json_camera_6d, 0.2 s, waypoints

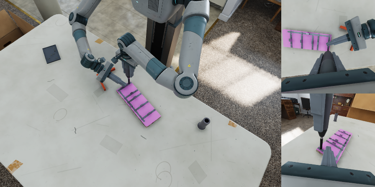R -106 -58 1172, 80 53 30, -37 81 -45, 0. L -72 -123 1099, -2 46 89, -80 -54 26, 37. Base. Camera 1056, 3 -47 -88
{"right": {"position": [-0.106, -0.058, 1.172], "rotation": [0.480, -0.246, -0.842, -0.371, 0.813, -0.449], "gripper": 0.000}, "left": {"position": [-0.072, -0.123, 1.099], "rotation": [-0.603, 0.701, -0.381, -0.797, -0.544, 0.262], "gripper": 0.037}, "base": [0.000, 0.000, 0.000]}

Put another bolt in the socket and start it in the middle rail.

{"right": {"position": [-0.106, -0.057, 1.177], "rotation": [0.490, -0.237, -0.839, -0.370, 0.815, -0.446], "gripper": 0.000}, "left": {"position": [-0.071, -0.126, 1.093], "rotation": [-0.603, 0.701, -0.381, -0.797, -0.544, 0.262], "gripper": 0.000}, "base": [0.000, 0.000, 0.000]}
